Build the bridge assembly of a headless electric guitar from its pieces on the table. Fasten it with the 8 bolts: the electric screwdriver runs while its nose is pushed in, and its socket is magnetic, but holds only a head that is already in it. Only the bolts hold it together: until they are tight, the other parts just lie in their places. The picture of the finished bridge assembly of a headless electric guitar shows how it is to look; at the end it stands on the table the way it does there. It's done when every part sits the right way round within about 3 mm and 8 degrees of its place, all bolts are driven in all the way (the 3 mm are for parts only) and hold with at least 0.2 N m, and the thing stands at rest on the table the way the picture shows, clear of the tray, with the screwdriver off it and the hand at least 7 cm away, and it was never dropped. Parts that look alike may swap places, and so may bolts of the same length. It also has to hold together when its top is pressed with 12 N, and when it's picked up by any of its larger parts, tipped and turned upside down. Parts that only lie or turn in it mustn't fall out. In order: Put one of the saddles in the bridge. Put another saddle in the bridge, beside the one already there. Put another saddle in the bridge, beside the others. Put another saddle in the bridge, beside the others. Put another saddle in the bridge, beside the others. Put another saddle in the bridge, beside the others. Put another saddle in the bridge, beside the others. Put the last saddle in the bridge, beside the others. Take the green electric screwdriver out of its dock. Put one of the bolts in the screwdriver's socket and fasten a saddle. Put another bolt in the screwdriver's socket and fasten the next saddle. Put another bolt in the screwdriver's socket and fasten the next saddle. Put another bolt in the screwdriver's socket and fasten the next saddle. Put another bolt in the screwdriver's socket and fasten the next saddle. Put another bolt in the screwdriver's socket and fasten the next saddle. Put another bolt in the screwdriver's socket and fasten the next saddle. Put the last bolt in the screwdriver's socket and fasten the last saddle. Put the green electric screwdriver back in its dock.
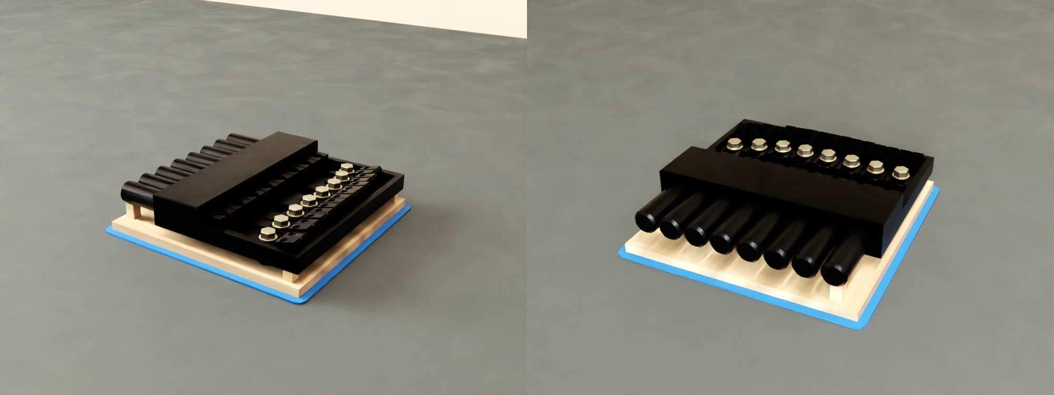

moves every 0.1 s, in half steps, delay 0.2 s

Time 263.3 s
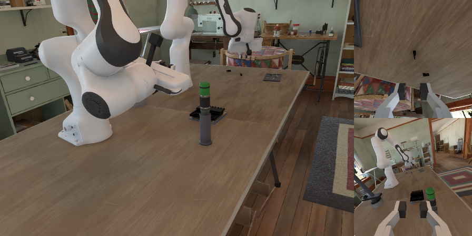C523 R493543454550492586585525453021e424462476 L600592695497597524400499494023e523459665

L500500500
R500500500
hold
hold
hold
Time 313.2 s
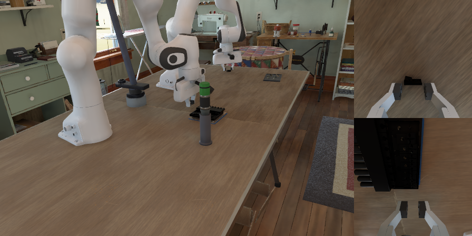C523 R510605537501600500446501416017e445464512 L582620730505595469402500481036e549476683

R500500500
L500500500500500500484
hold
hold
hold
hold
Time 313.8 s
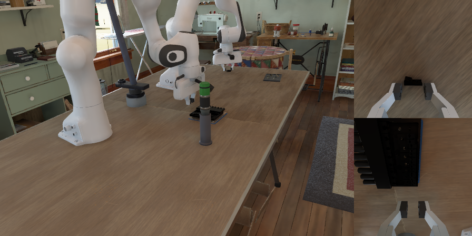C523 R510604537501600500446500416017e445463512 L582620730505595469402500481027e549476683

hold
hold
L500500500500500500490
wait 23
L502492499
L502474496500502500500
L503454489501506502500
L503438470500510504500
L501434448498516508500
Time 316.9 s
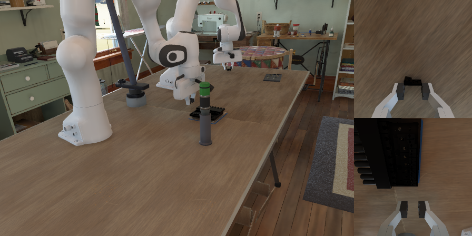C523 R510604537501600500446500416017e445463512 L583615729505595470401499483027e546473681

L499440428495524510500
L497452418492530514500
L500460411492534514500
L503468409489536513500
L505472404488536514500
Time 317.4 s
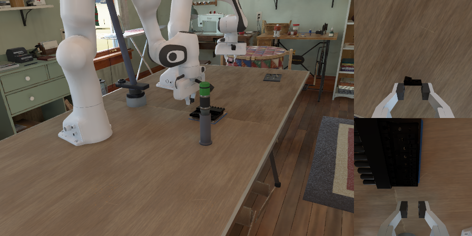C523 R510604537501600500446500416017e445463512 L583600711489594467401490505027e531463673

L504474402486534515500
L504474402485534514500
R500494500 L501476406483534515500
R501476502 L500478407482534513500
R504456511501496497505 L497480406482532513500
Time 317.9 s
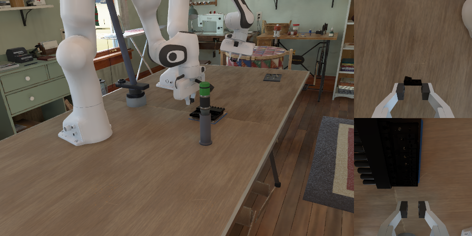C523 R510604537501600500446500416017e445463512 L584593685466586463410480538027e527461668

R516440530500490493500 L497482406479532512500
R527436549500482488500 L497484406478530513500
R540440562500476484497 L499486405476530514500
R545450571499472482500 L496490404476528514500
R548460576498468480500 L492492402476528514500
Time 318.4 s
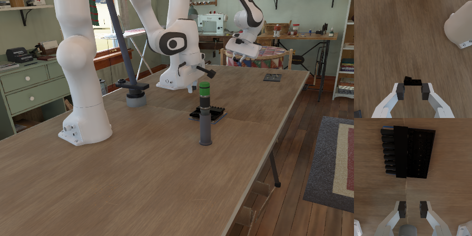C523 R516589546509600501457505410022e435460513 L583588660445575462428480566027e530462663

R549466580497468479500 L490494403475526513500
R549472580496468479500 L492498402473526514500
R550476582495468477500 L490502403472524515500
R553480580494468478500 L484504404472524515500
R556482581494470478500 L481504406472522515500
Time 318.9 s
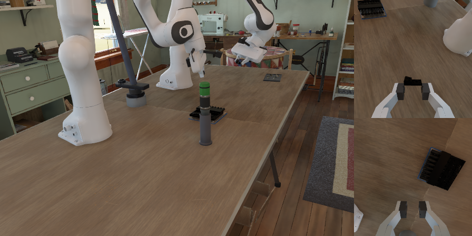C523 R529581567527596502486506401019e440462516 L580587634427558464449490586027e539466655

R559486581491470477500 L476508410472520515500
R560492580490470476500 L472512419471518513500
R562500579490470476500 L469516433472516512500e530528468
R564510576489472478500 L468518447478512511500
R563518574489474478500 L470520466486506508500
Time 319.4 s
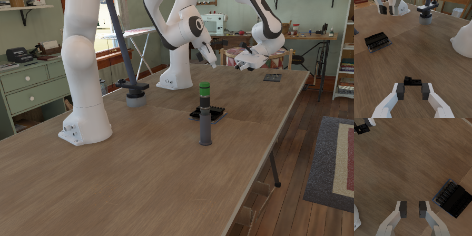C523 R546578591547588504517495402019e452469524 L573590610414538467468510594027e548473647

R561524566491480482500 L477516481493502504500
R557530548493486485500 L487508494497502502500
R552536527497490490500
R541540510
R527534502 L502500499
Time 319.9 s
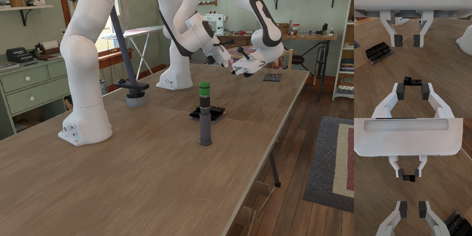C523 R560584604556583505530485406019e464482534 L568593607412534468471513595027e551476644

R512520500
R504506500
hold
hold
hold
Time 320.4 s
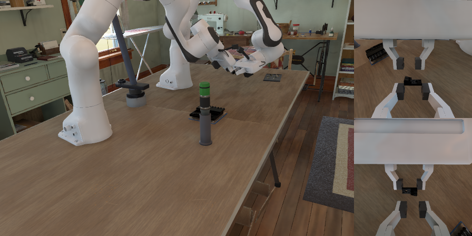C523 R564589604556582506530486406019e467486536 L569593607412534468470513595027e551476644

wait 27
R500502500499500498500
R504508500503502489500
R506512499505502481500
R506514499502502485500
R507508500501500495500 L498500501
R505506501
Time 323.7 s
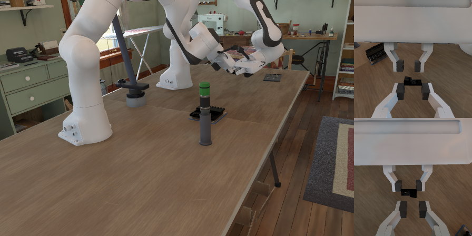C523 R564590604564577507528485405019e466488540 L569593607412534468470513595027e551476644

R504504500 L500500500
R501504502
R503502501
R503502501
hold
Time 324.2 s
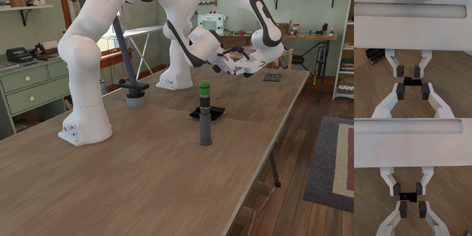C523 R566592604564576507528485405019e467489540 L569593607412534468470513595027e551476645

R502504499
hold
hold
hold
R501500502500500500489
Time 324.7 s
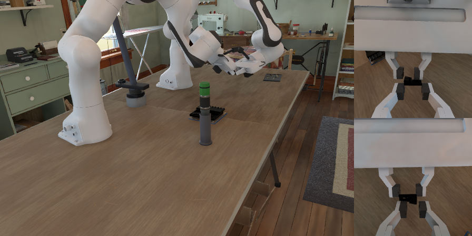C523 R566593604564576507528485405019e467489540 L569593607412534468471513595027e551476644

hold
hold
hold
hold
hold
L500500500
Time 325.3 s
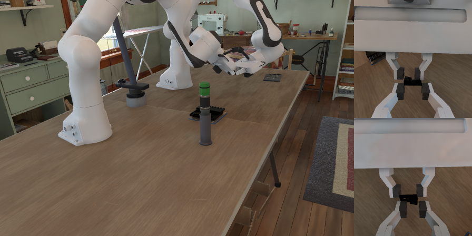C523 R566593604564576507528485405012e467490540 L569593607412534468471513595027e551476644

hold
R498500501500500500496
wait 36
L500500500500498500514
L500500500500498500509
hold
hold
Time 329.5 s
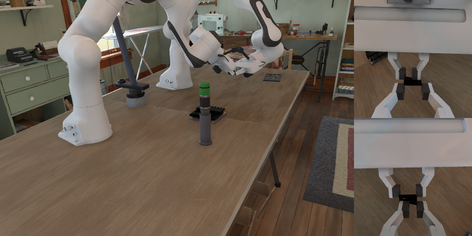C523 R566593605564576507528485405011e467490540 L568593607412534467470513594034e551476645

L500500500
hold
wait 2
R497496499 L507498503
R489484497 L522492510
R478470490501502502500 L542484519501500497500
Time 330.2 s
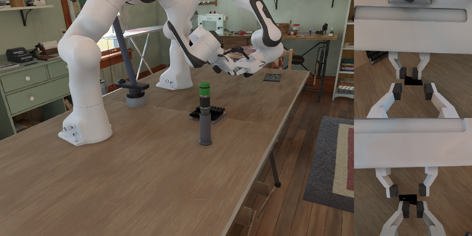C523 R566593604564576507528485405011e467489540 L569593607412534467470513594036e551476645

R467460469503506505500 L560476529501502490500
R465462442507510512500 L567470537503502482500
R471476417511516519500 L565466545507502473500
R479494400512522523500 L562464552508502467500
R490506391513526525500 L558462554509504464500
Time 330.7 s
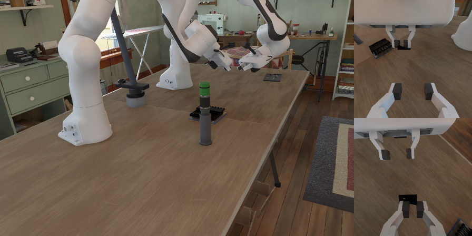C523 R559584596561579507523490403011e460478532 L582587614415543469472514595036e549474648

R498512392511528526500 L556462555508504463500
R499518391511528526500 L553464557509504462500
R497520394511528526500 L552466562509504462500
R497526394508530525500 L552468562509504462500
R501528397507530524500 L554466566511504463500
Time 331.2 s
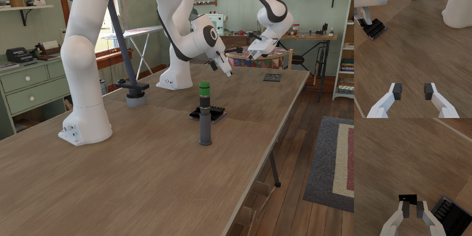C523 R557586568543590504500504400011e460473517 L597577629434571475480515597036e537465654

R504534395506530525500 L553464564512506462500
R506538394506530525500 L553462564512506462500
R502542398506530525500 L553458564512506462500
R499548402503530524500 L553458564512506462500
R503552412500530523500 L549460566512506462500
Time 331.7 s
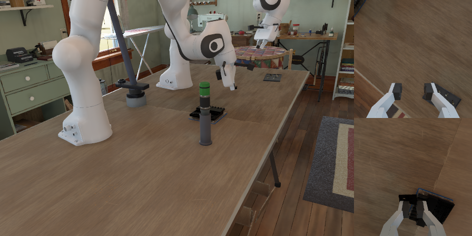C523 R557595540522598501471508405011e464475506 L612567647461591485489511599036e526460659

R507558426499528522500 L547464565512506462500
R507560442499522517500 L547464563512506465500
R506560459499516510500 L546464561510506470500
R504554479499508505500 L544468557508502479500
R500542493498504501500 L538476543506502487500
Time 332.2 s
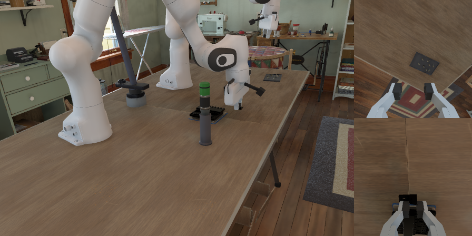C523 R558610520502600499448501415011e473484500 L625556664492600497497503600036e518458663

R499524498 L521490520503500493500
R500506500 L506498506
hold
L500500500
R500500500
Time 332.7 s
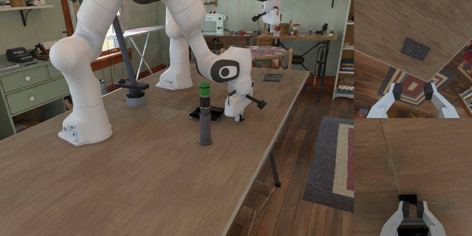C523 R558618518501600498445499416011e476487500 L631552671500600500498500600036e519458663

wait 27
R502500499
R505500497501500502500
R507500496
hold
R500504500
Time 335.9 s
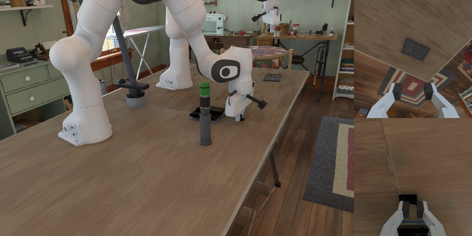C523 R559618517501600499445499416011e476488500 L631552671501600500498500600036e519458663

R498506501
R498506501
R500504500
R500506500
R500506500
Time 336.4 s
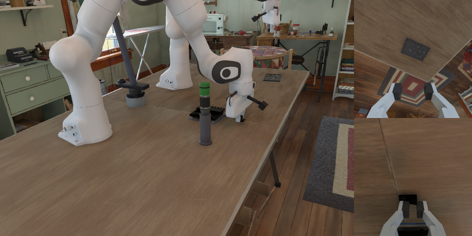C523 R559619518501600499445499416011e477488500 L631552671501600500498500600036e519458663

R500504500
R500504500
hold
R500504500
hold
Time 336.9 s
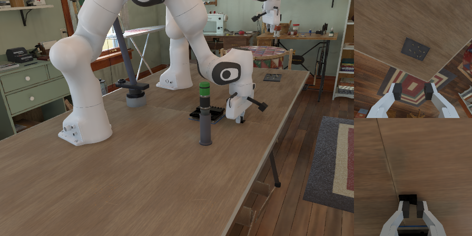C523 R559620518500600499445499416011e477489500 L631552671501600500498500600036e519458663

R500502500
hold
R500502500
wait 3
Re500498519
hold
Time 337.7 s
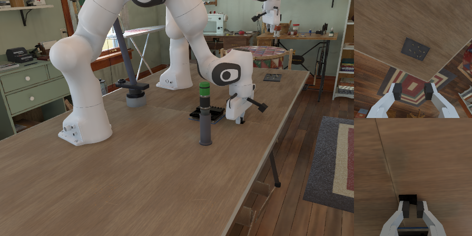C523 R559621518501600499445499416011e477489500 L631552671501600500498500600036e519458663

R500500500
R499500498500500500515 L500500500
R500500500500498500506
R500500500500500500500
hold
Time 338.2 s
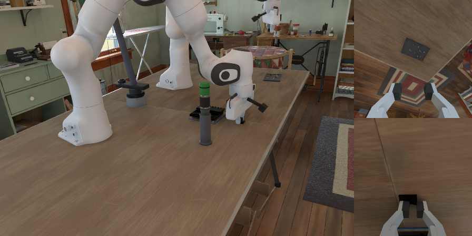C523 R559621517501600499445500416018e477489502 L631552671501600500498500600036e519458663

hold
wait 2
R501496502
R501490502
R501484502
R500482500
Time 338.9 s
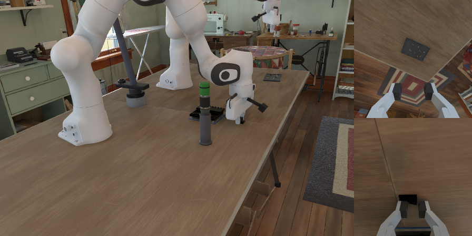C523 R559620518501600499445500416017e477489502 L631552671501600500498500600036e519458663

R500482500
R501484502
R501490502
R500496500
hold
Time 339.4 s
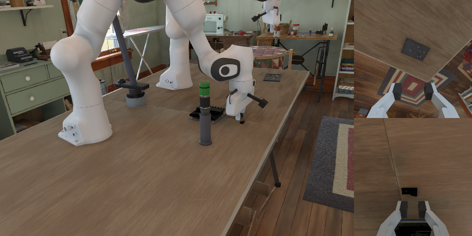C523 R559616518501600499445500416017e475486502 L631552671501600500498500600036e519458663

hold
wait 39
R507494496
R513484490501498502505
R515492486503498501500
R513512487
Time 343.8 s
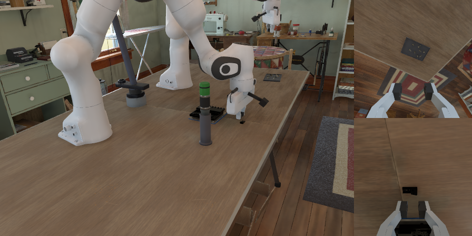C523 R561614517500600499446499416018e475486501 L631552671501600500498500600036e519458663

R508520493501500502497
R502510496
hold
hold
hold
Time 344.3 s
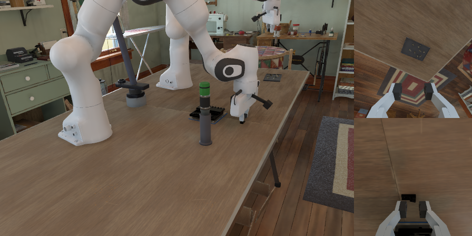C523 R563616515500600500446500416019e476488500 L631552671501600500498500600036e519458663

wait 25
R503506501
R504514502
R501516502
R500512500499500498500
R500506500
R498506501
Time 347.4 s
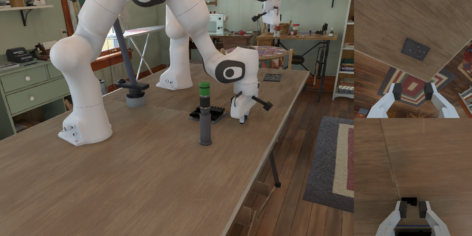C523 R563619515500600500446500416019e478490500 L631552671501600500498500600036e519458663

hold
R500504500
R501502502
hold
R500502500
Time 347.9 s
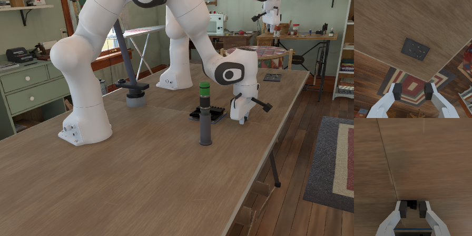C523 R563620515500600500446500416019e478490501 L631552671501600500498500600036e519458663

hold
hold
R500500500500500500489
hold
hold
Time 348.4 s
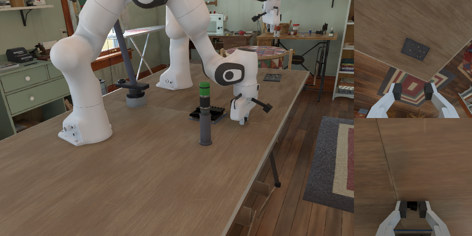C523 R563620515500600500446500416019e478491501 L631552671501600500498500600036e519458663

hold
hold
hold
R500500500500500500496
hold
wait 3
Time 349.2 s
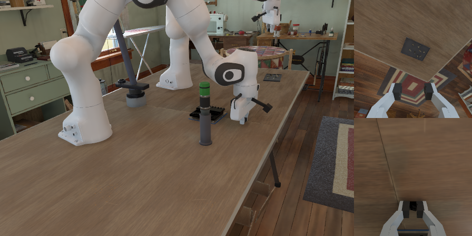C523 R563620515500600500446500416011e478491501 L631552671501600500498500600036e519458663

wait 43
L500502500
R498486501 L503518501500498500500
R496470500 L505540501500494500475
R481452504 L508568502500488500500
R460446508 L511586503500482500500
R441450515501500502500 L511602503500476500500
R426460517 L511608503502468499500
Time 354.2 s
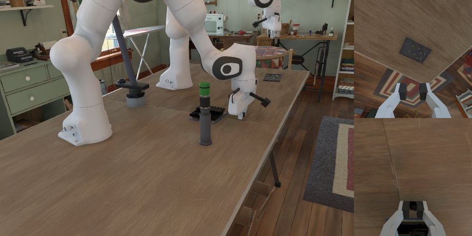C523 R559611516501600500446500416011e472483501 L633565672500600500490500599011e527461662

R418474519 L509610504502464499500
R419488521501502502500 L507610503500462500500
R431510518 L504608502502464499500
R448528515501500502500 L504604502501468497500
R470538509 L505594501501476497500
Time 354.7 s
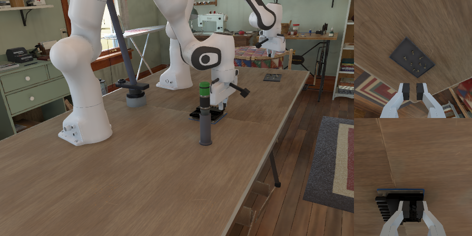C523 R539606521501600501445501416011e460472503 L635594673499600500459499591011e545470659

R489538504 L505586504501482497500e554546486
R499526498 L503572501499490498500
L500558500500496500500
L500534500502498499500
hold
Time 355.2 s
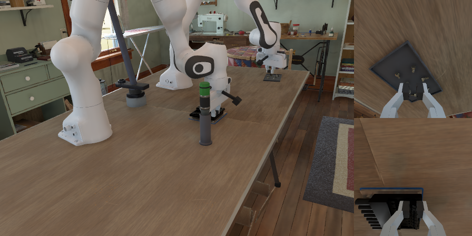C523 R535613522500600501446501416011e464475504 L636616673500600500446500584011e558481657

R498500501
hold
L500500500
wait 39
R501500502
R502500503499500498500
R500502504
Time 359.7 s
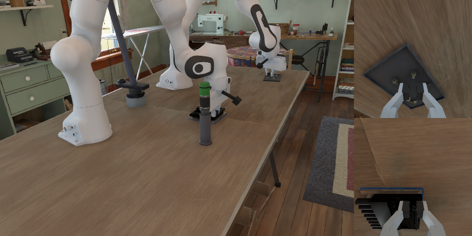C523 R535613522500600501446501416011e464475504 L636617673500600501445500584011e559481656

R499504503
R498504501
R500504500
R498504501
hold
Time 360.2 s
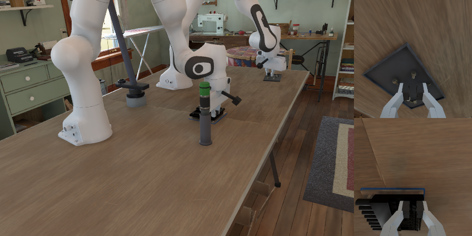C523 R535614523501600500446501416011e464475504 L636617673500600501445500584011e559481656

hold
R502502499
hold
R500504500
R500504500
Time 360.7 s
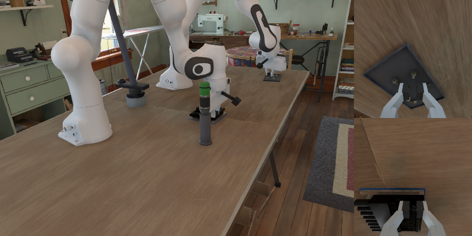C523 R535615523501600500446501416011e465476504 L636617673500600501445500584011e559481656

R499506498
hold
R500504500
hold
hold
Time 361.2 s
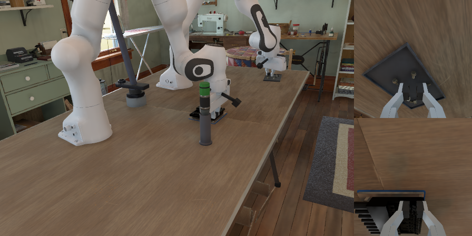C523 R535616523501600501446501416011e466476504 L636617673500600501445500584011e559481656

R500502500
hold
Re499500514
hold
hold
hold
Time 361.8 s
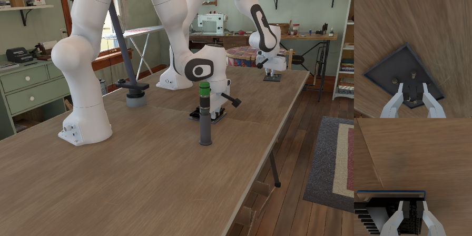C523 R535616523501600501446501416011e465476506 L636617673500600501445500584011e559481656

hold
R500498500
hold
hold
hold
hold
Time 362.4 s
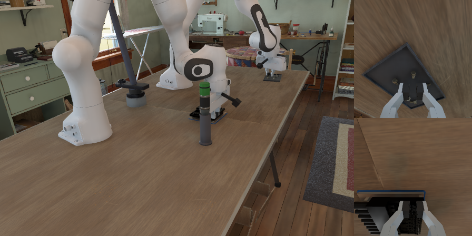C523 R535616523501600500446501416011e465476506 L636617673500600501445500584011e559481656

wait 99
R500500500500500500514
R500500500500500500506
hold
hold
hold
hold
R500496500
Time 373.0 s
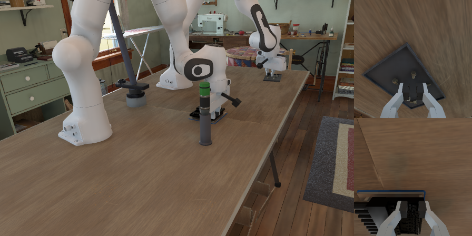C523 R535616523501600500446501416017e465476506 L636617673500600501445500584011e559481656

R503478501
R507458500500498500538
R519438489500492500500
R529428475500484500500
R540420466500474500500
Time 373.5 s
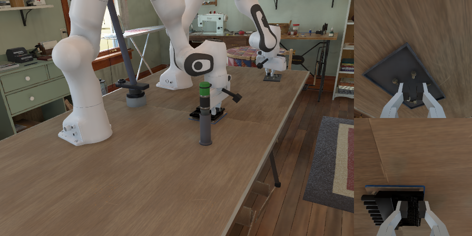C523 R536608522501600500448501415023e460472505 L636617673500600501445500584011e559481656

R543418462500466500500
R544418457500462500500
R543420451500462500500
R538422447500462500500
R536422443500464500500
